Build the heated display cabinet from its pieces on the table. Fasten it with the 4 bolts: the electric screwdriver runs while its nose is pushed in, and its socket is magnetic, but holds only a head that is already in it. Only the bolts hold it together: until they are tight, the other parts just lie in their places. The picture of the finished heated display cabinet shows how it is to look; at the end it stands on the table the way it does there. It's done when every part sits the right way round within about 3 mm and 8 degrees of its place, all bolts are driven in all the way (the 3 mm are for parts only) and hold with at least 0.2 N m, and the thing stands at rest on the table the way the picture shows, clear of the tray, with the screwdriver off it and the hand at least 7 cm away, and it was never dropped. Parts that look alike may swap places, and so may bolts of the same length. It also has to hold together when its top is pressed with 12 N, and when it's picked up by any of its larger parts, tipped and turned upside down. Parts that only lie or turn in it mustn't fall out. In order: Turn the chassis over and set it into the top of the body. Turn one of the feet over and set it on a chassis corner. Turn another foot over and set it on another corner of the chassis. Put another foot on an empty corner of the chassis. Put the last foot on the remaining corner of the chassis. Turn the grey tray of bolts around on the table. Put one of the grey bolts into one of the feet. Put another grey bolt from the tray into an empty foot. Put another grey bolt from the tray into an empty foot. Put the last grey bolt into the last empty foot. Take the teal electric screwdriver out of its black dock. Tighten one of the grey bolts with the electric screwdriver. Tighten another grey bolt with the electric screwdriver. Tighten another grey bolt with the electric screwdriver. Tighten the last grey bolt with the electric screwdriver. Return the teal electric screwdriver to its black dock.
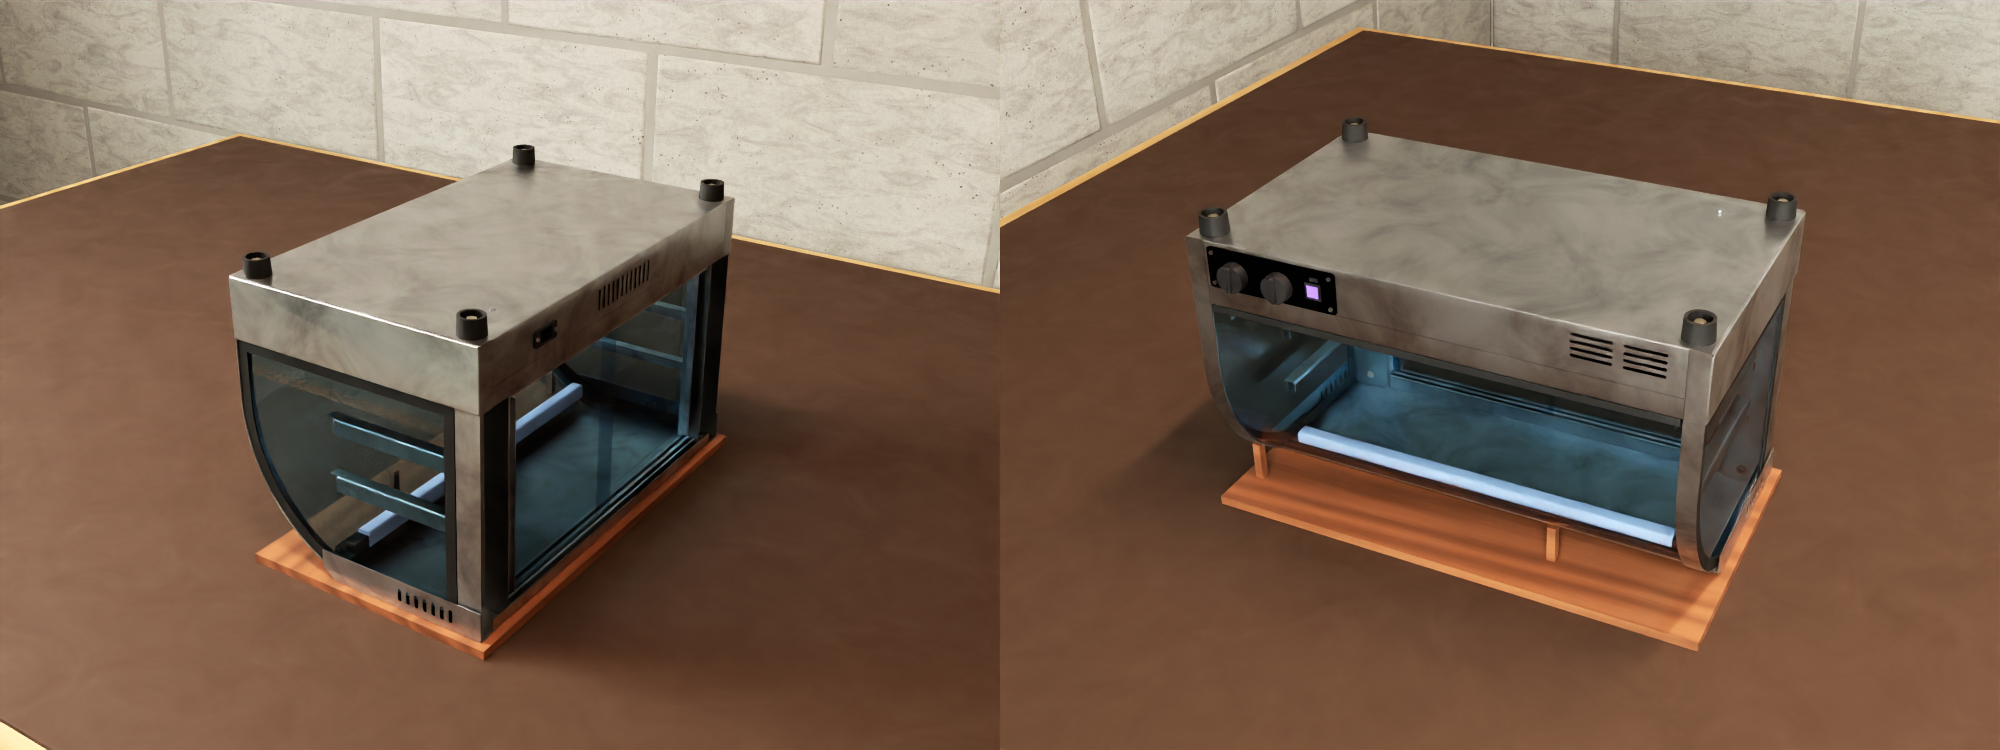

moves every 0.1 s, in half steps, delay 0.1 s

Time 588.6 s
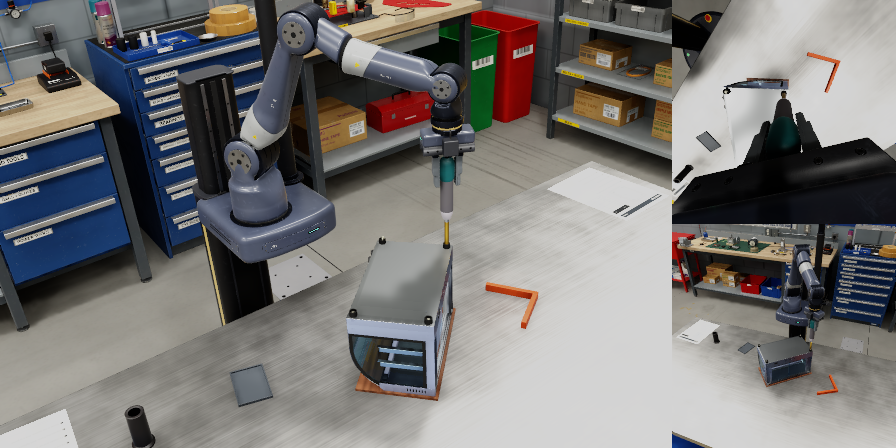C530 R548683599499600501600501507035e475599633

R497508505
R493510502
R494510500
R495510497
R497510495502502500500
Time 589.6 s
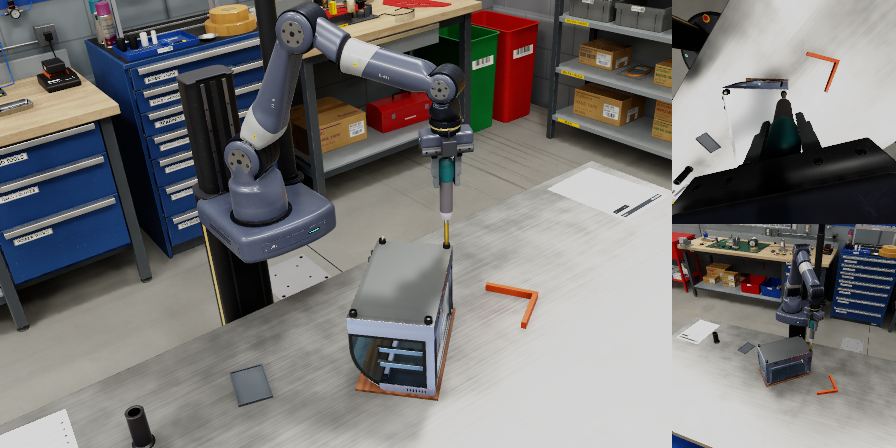C530 R547684599500600501600500506035e475598633

R500510502
hold
R498510500
hold
R498510500500502498500
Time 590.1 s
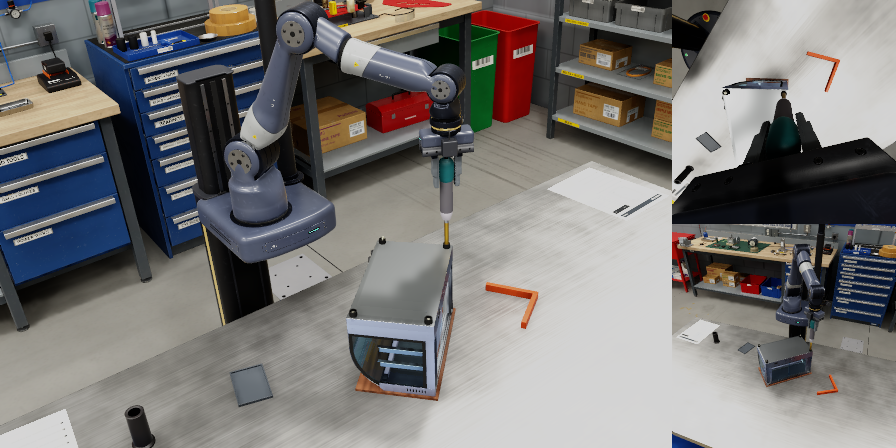C530 R547684600500600500600500506035e475598633

hold
hold
hold
hold
R498510500
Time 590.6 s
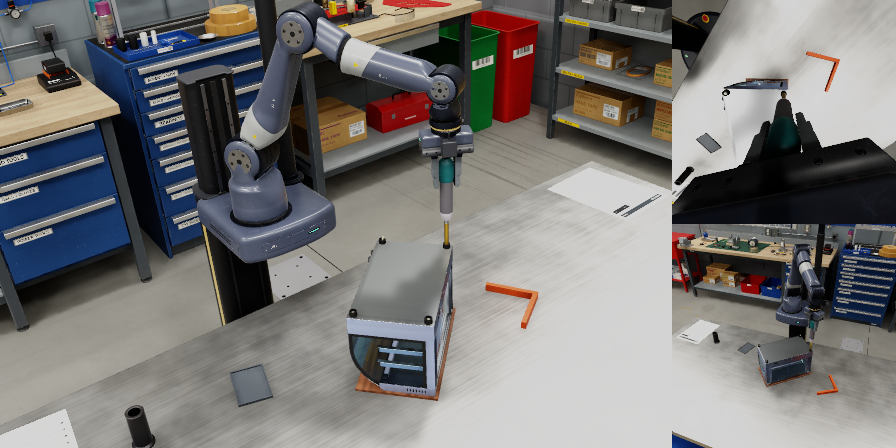C530 R547684600500600500600500505035e475598633

hold
R498510500500502500500
hold
R498498500500500500500
hold
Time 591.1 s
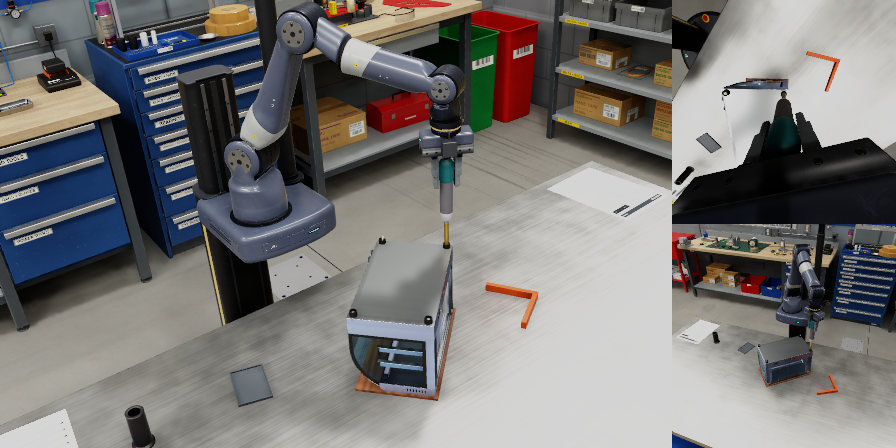C530 R547684600500600500600500506035e475598633

R498502500
hold
hold
hold
hold
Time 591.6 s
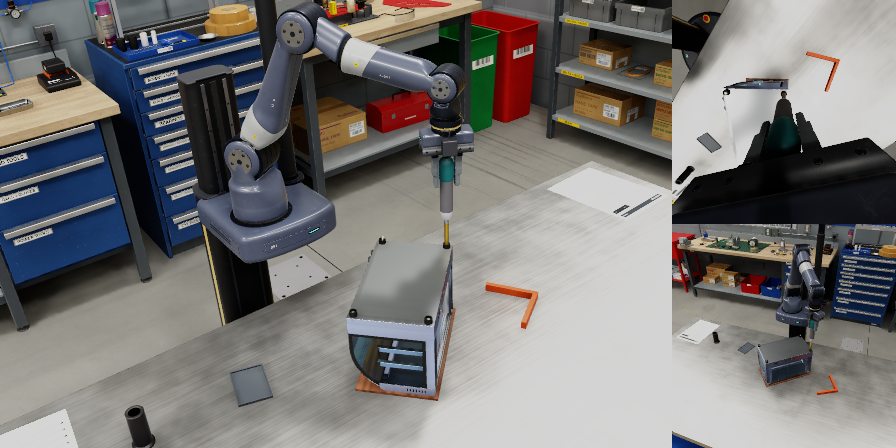C530 R547683600500600500600500505035e475598633

hold
hold
hold
hold
hold
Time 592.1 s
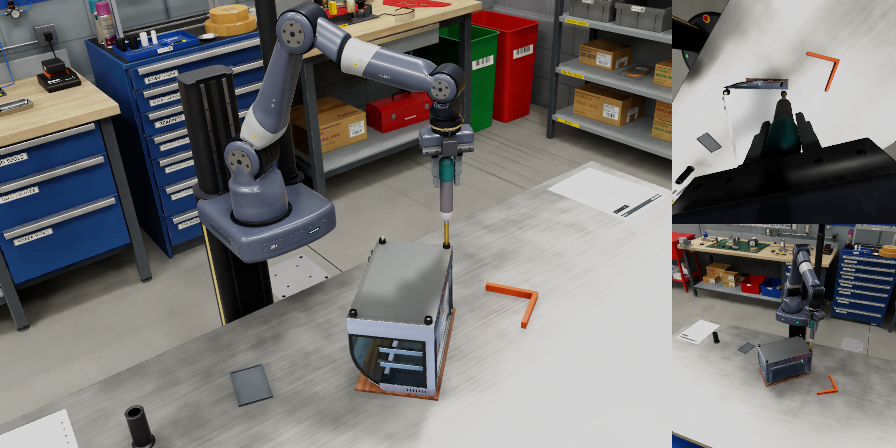C530 R547683600500600500600500505035e475598633

hold
hold
hold
hold
hold
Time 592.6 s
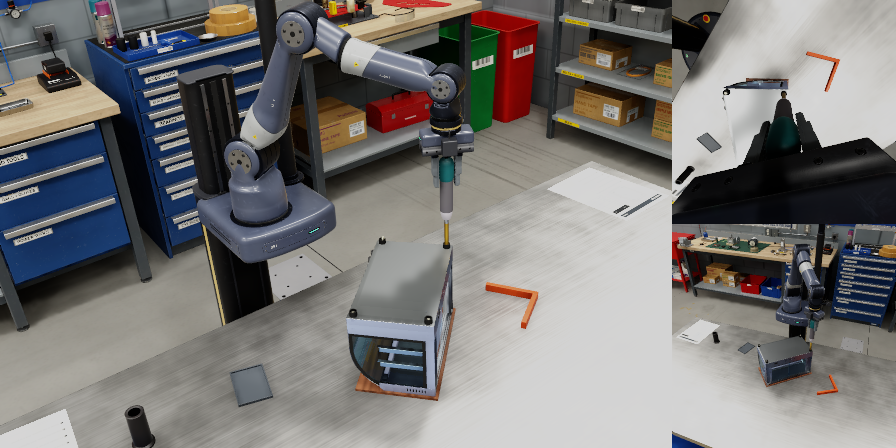C530 R547683600500600500600500505035e475598633

hold
hold
hold
hold
hold
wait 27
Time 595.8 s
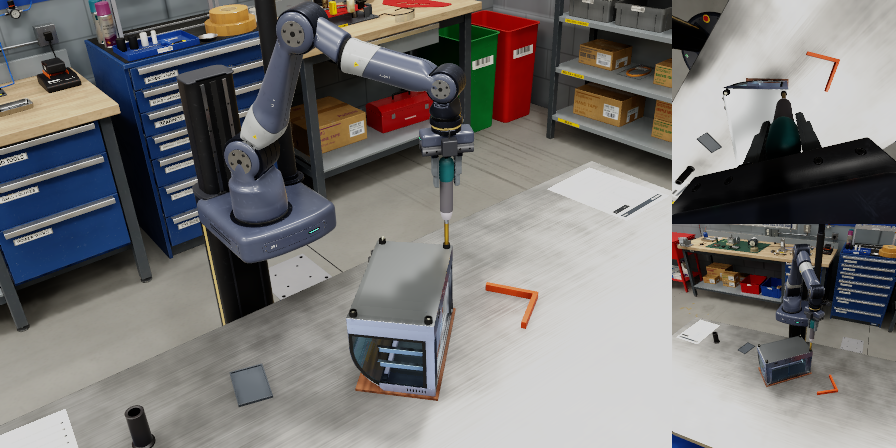C530 R547683600500600500600500505035e475598633

hold
hold
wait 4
R498500500
R498492500
R498482500
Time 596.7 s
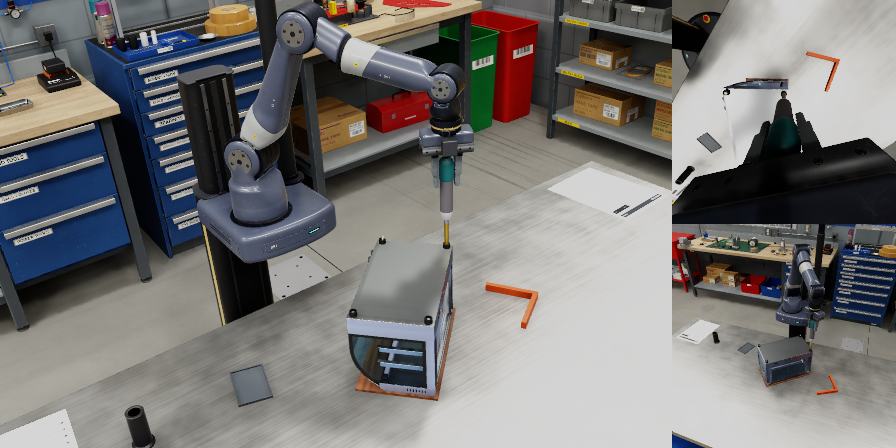C530 R547683600500600500600500505035e475598633

R496468501
R489462501500498498500
R474472504500494500500
R457484506500490500500
R436490508500484500500
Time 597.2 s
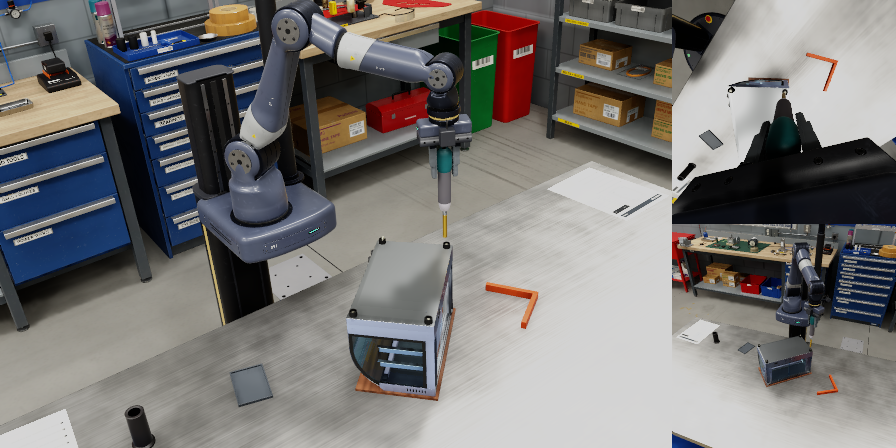C530 R545677600500600500600500507035e471596634

R418492512500480500500
R405490515500478500500
R403488514500476500500
R410490512500478500500
R425494510500482500500
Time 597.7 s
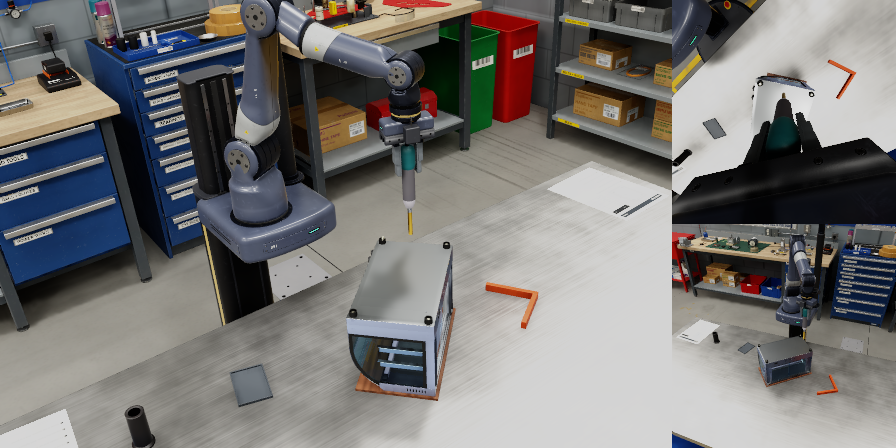C530 R524676603500600500597500526035e454589641

R446498511500486500500
R464502511500492500500
R481508512
R489510512
R494506509
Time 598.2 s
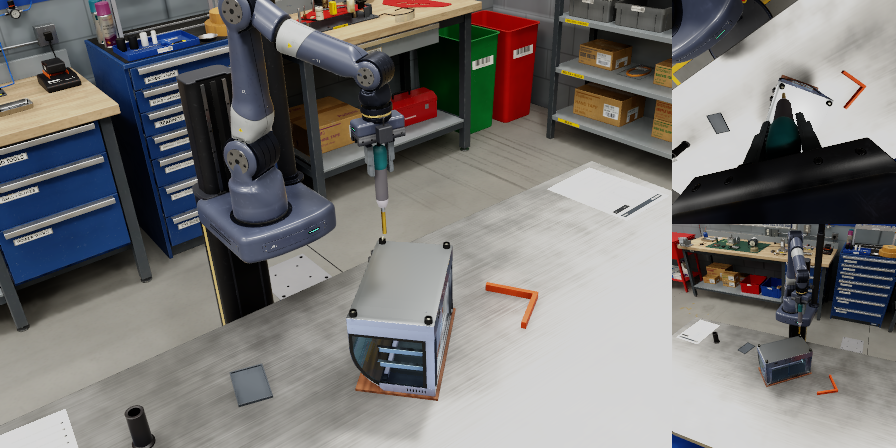C530 R511677607501600500593499536035e443586647

hold
hold
R500498500
hold
R498498500
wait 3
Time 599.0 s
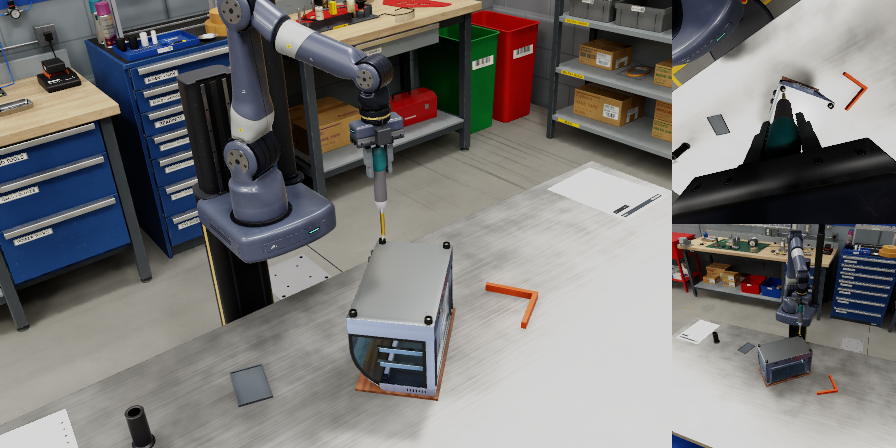C530 R511678608501600500593499536035e443586647

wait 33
R499500504
R498504510
R497506512
R496506509
R497502503500498500500
hold
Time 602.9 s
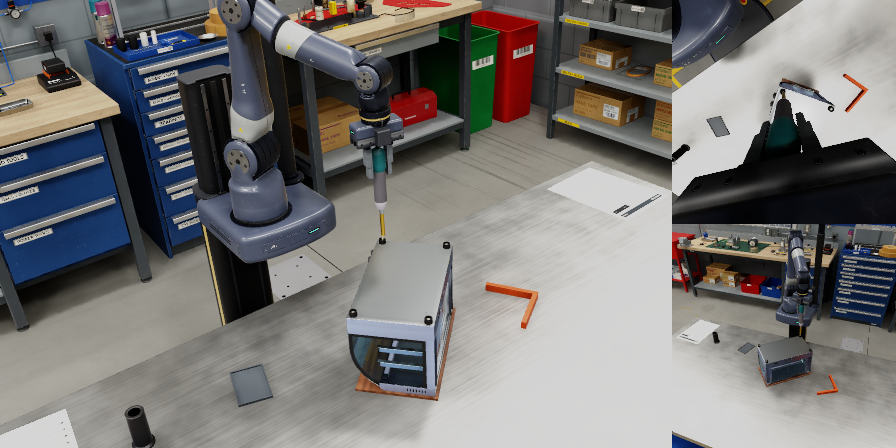C530 R511679610501600500593499536035e443586647

hold
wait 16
R498498500
R498504500
R500508502
R500508502
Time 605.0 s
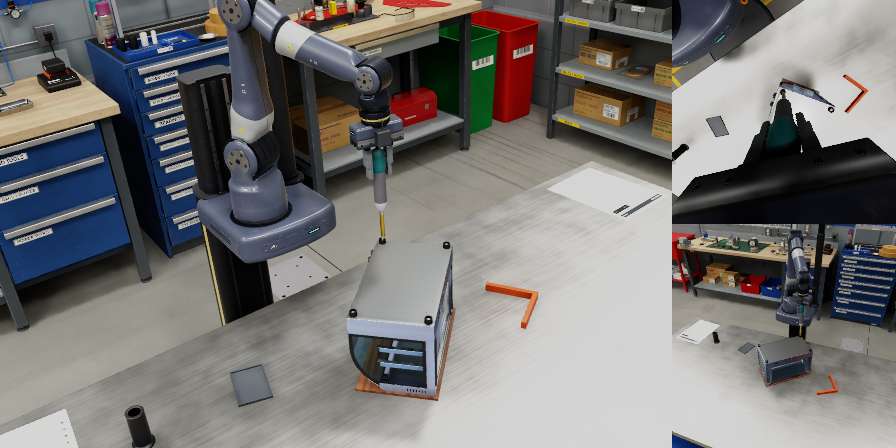C530 R511680610501600500593500536035e443586647

R498508500
R498512500
R498508500500502500500
hold
R498506500
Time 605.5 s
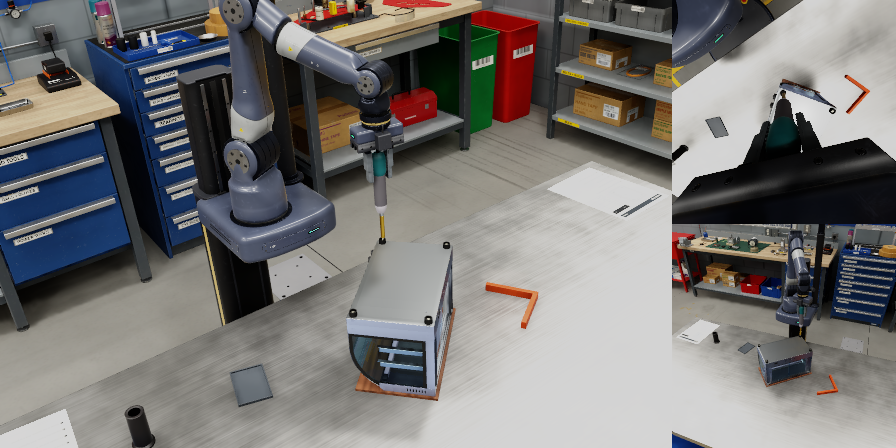C530 R511681610500600500593500536035e444587647

R499508498
hold
hold
R500508500
R500508502
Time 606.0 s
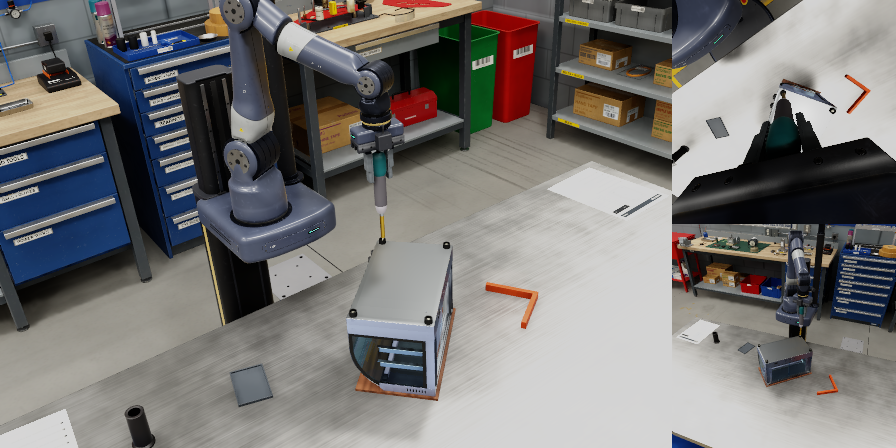C530 R511682610500600500593500536035e444587646

hold
R496508501500502498500
hold
R496508499
R496510499
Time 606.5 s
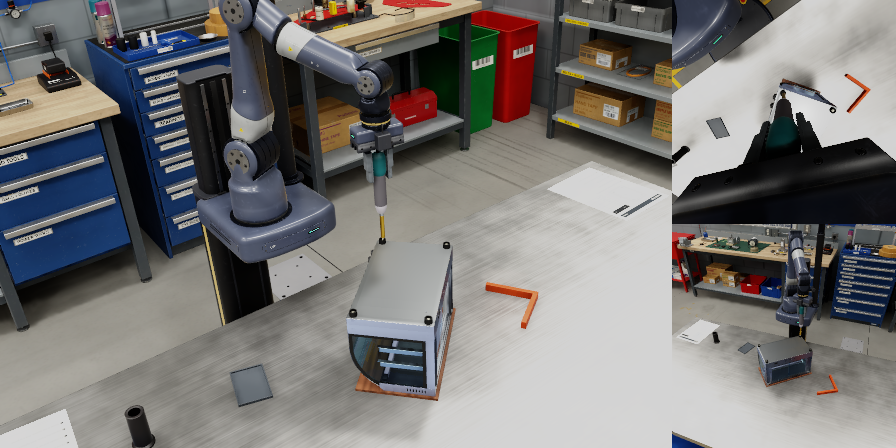C530 R511682610500600500594500535035e444587647

R496508501
R493508502
R491508502
R491510504
R491510504
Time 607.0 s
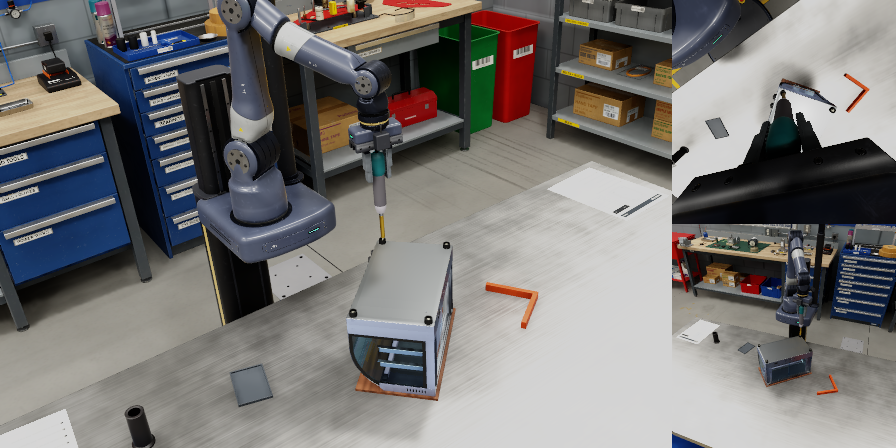C530 R510682610502600499594499535035e442586647

hold
R493508502
R496506501502502500500
R496506499502502500500
R497508495
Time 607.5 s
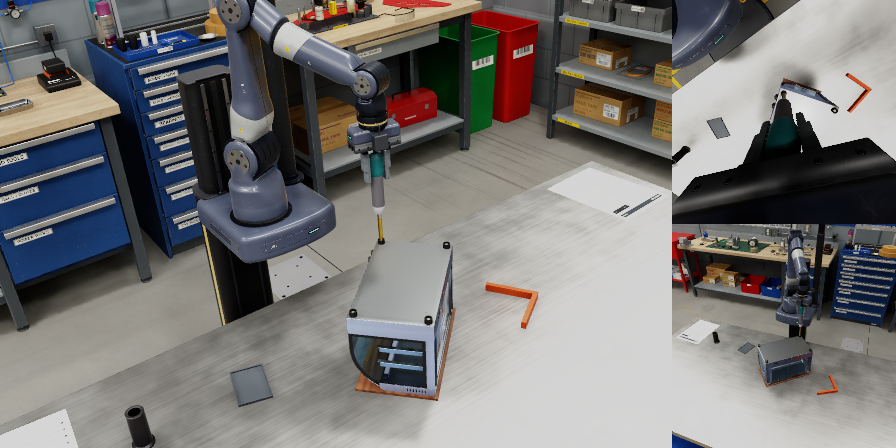C530 R509682610501600499594500534035e442586648

R501508494
hold
R502508499
R504508501
R503508503
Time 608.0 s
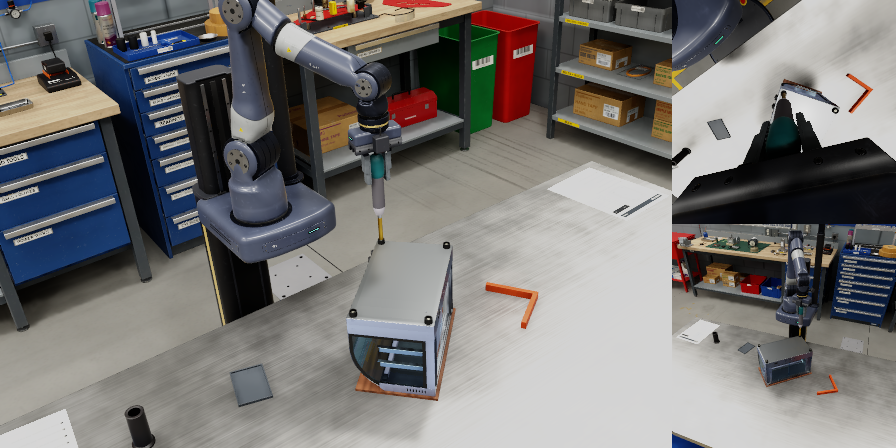C530 R510683610500600500594500534035e444587647

R501506504
R499508504
R497508503
R496508501502502499500
R496508499502502499500
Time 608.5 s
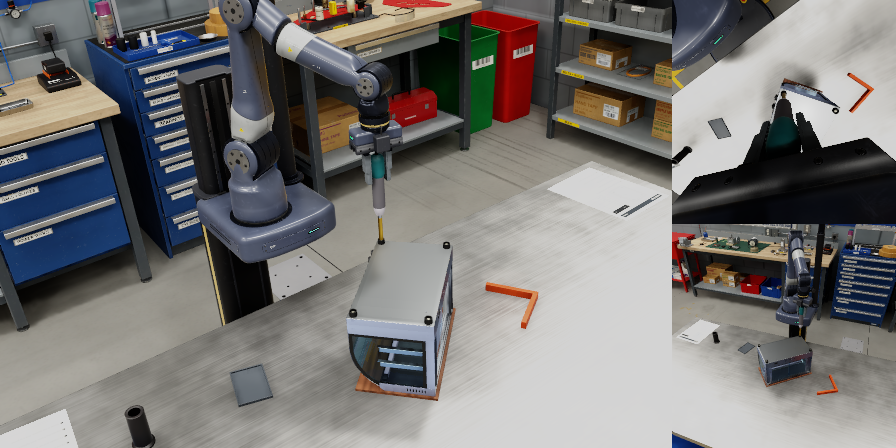C530 R510683610500600499594501534035e443587647

hold
R497508497
R499508498
hold
R500508500
